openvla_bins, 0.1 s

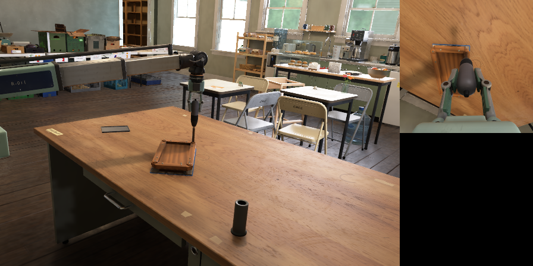R -23 -114 1550, -6 95 31, 100 4 6, 34. Base. Camera 578, 6 -95 -31

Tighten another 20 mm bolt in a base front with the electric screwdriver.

128 128 128 128 128 128 65 128 128 128
